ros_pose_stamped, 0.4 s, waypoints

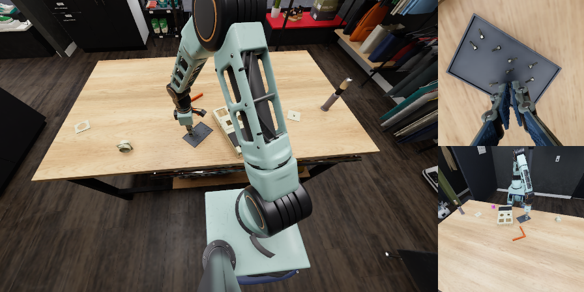R 453 235 783, 0 0 -100, -100 -2 0, 6. Base. Camera -14 129 1428, 50 -5 -87, -9 -100 0
pose: {position: {x: 0.4533, y: 0.2353, z: 0.7833}, orientation: {x: 0.713, y: -0.701, z: 0.000, w: 0.001}}
gripper: {position: 0.0062}
base: {forward: 0.0000, left: 0.0000, turn_left: 0.000}

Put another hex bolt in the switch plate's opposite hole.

pose: {position: {x: 0.4385, y: 0.1894, z: 0.8658}, orientation: {x: 0.744, y: -0.668, z: -0.001, w: 0.000}}
gripper: {position: 0.0070}
